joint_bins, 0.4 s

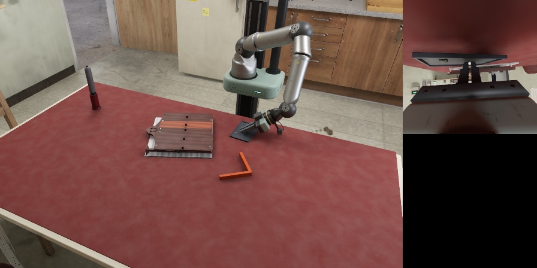R joints -64 59 -35 101 -28 52 -47, 506 149 778, 26 -79 -56, 95 32 0, 6. Torso joints 452. Base. Camera 1688 443 1616, -75 -32 -58, -40 92 0

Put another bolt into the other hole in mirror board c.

137 110 132 135 131 121 117 0 128 128 128 128
